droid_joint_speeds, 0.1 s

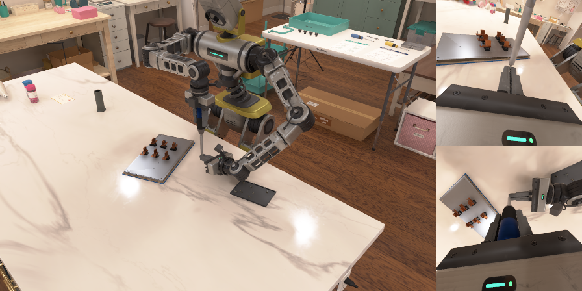R joints 93 -12 -86 77 -87 95 -93, 362 142 979, -1 -1 -100, -3 100 -1, 31. L joints 54 59 -97 86 -11 59 -127, 362 152 816, -9 -97 -22, -100 9 0, 2. Torso joints 392. Base. Camera 1246 1035 1683, -62 -56 -54, -67 74 0

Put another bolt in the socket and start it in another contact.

[0.03, 0.01, -0.03, 0.02, 0.03, -0.05, 1.98, 1.00, 0.03, 0.02, -0.01, 0.04, -0.05, -0.03, 0.06, 1.00, -0.004, 0.000, 0.000, 0.00]
